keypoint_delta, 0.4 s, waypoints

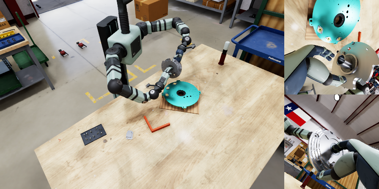R 133 793 958, 56 29 77, 27 -95 16, 62, tips 12 2 105, 19 77 106, 6 76 106, -8 36 47. L 175 752 1026, -61 -14 -78, 8 -99 11, 55, tips 13 -5 105, 20 -73 105, 6 -73 105, -9 -34 55. Base. Camera 983, -5 72 69, 100 7 0

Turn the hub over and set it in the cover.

R544464484477559433468614486t502535494i502483500m498488499r500499501 L529485533491531490505541508t500499500i500499500m500499500r500500500 B500500500
